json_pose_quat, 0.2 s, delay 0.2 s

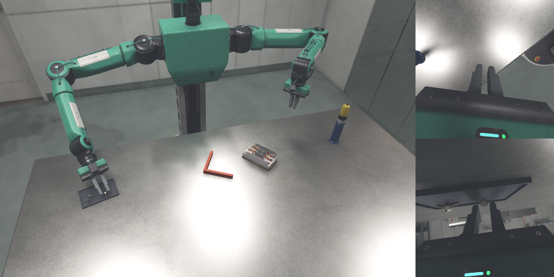R 627 -514 26, 75 31 -58, -39 92 0, 20. L 434 400 153, 0 0 -100, -81 -58 0, 11. Base. Camera 1457 -287 943, -74 19 -65, 25 97 -1
{"right": {"position": [0.627, -0.514, 0.026], "rotation": [0.452, -0.176, 0.870, 0.090], "gripper": 0.020}, "left": {"position": [0.434, 0.400, 0.153], "rotation": [0.002, 0.889, -0.458, -0.001], "gripper": 0.011}, "base": [0.000, 0.000, 0.000]}

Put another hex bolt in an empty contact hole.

{"right": {"position": [0.628, -0.514, 0.019]}}
